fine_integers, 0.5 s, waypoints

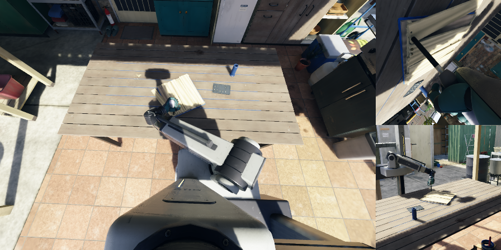R 442 227 140, 17 -98 -11, 92 20 -33, 0, tips 36 65 102, 19 32 74, 5 29 74, -8 26 69, -20 27 69. Base. Camera 9 174 884, 36 1 -93, 3 -100 0
44160,22744,14038,9366,16098,-12691,0,3610,6526,10161,1854,3218,7414,533,2882,7354,-823,2582,6918,-2001,2729,6896,0,0,0

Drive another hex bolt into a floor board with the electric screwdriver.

44196,22870,14243,9242,15965,-12933,0,3455,6980,9897,1896,3148,7278,535,2881,7343,-848,2882,5122,-1782,2833,4817,-2,-5,-2
